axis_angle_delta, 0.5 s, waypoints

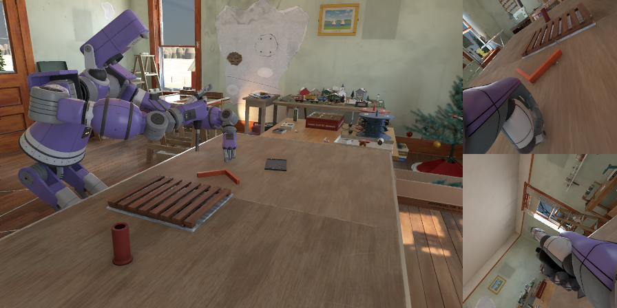R 595 -153 1090, -8 98 18, 99 6 11, 0, tips 66 95 79, 21 34 77, 5 29 64, -11 28 61. L 638 128 767, 1 -4 -100, -26 97 -4, 0, tips 18 -39 106, 19 -53 107, 7 -45 63, -10 -43 56. Base. Camera 903 -1244 1237, -17 94 -29, 98 18 2

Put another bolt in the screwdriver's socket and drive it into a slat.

right position: 0.0 0.0 0.0; rotation: -0.94 0.25 0.23 0.3; thumb: -0.2 0.1 0.0; index: 0.0 0.0 -0.4; middle: 0.0 0.2 -0.3; ring: 0.0 0.1 -0.2
left position: 0.0 0.3 -0.8; rotation: 0.04 0.02 -1.00 4.6; thumb: 0.1 -0.5 -0.3; index: 0.1 0.4 -0.2; middle: 0.0 0.0 0.1; ring: 0.0 0.1 0.0
base: 0.0 0.0 0.0
